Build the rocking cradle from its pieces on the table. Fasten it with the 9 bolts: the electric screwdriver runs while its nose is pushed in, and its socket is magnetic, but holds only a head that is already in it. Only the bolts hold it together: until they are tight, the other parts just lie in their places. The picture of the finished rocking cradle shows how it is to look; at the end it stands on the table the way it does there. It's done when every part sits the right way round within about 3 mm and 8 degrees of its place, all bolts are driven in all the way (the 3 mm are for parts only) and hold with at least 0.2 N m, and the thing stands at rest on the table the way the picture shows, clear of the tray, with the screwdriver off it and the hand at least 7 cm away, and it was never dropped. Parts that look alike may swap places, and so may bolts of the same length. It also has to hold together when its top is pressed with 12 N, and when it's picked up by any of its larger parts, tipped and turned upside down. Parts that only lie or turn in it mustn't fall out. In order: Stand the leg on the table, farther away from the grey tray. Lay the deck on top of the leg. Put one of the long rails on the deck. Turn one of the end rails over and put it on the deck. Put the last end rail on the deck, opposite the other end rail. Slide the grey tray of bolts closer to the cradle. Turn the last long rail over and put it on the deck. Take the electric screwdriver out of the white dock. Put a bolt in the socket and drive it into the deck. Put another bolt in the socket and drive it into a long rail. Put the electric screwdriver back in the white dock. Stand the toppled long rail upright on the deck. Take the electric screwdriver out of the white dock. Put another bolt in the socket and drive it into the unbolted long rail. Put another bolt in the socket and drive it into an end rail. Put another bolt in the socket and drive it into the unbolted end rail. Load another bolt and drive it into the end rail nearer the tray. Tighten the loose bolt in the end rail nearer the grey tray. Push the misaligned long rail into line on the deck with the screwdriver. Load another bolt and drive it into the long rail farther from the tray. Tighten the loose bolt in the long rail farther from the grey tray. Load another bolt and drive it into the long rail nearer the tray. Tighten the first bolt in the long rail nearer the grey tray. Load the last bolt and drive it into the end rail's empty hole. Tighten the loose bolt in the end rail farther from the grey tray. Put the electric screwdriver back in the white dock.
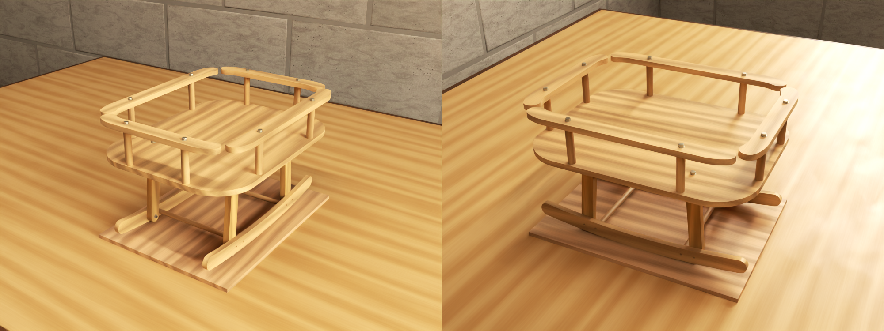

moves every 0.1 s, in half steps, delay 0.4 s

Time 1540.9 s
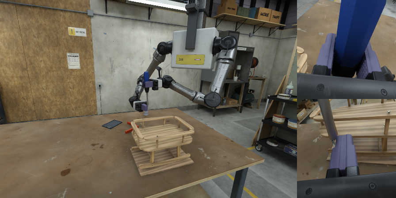C515 R495575477553501415415499447000e485544591 L490533477413505452452501588032e603556472

hold
hold
hold
hold
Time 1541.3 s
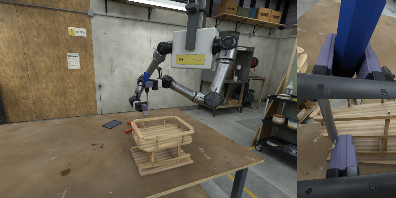C515 R495575477553501415415499447000e485544591 L490533477413505452452501588032e603556472

hold
hold
hold
hold
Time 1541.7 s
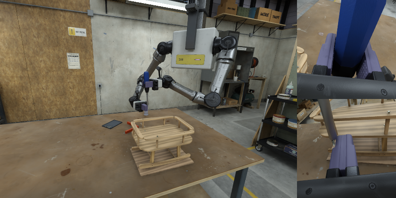C515 R495575477553501415415499447000e485544591 L490533477413505452452501588032e603556472

hold
hold
hold
hold
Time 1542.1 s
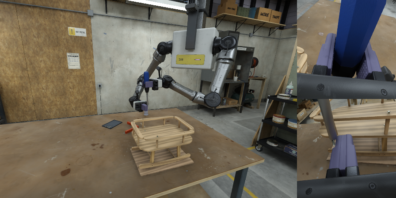C515 R495575477553501415415499447000e485544591 L490533477413505452452501588032e603556472

hold
hold
hold
hold
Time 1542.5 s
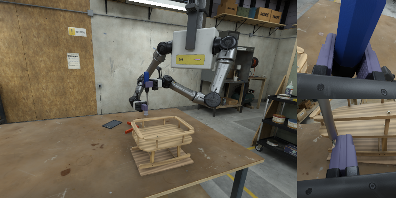C515 R495575477553501415415499447000e485544591 L490533477413505452452501588032e603556472

hold
hold
hold
hold
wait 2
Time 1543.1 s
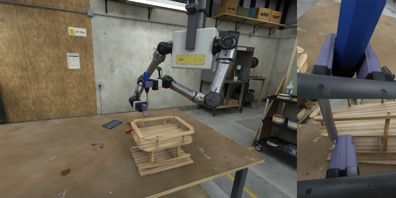C515 R495575477553501415415499447000e485544591 L490533477413505452452501588032e603556472

hold
hold
hold
hold
hold
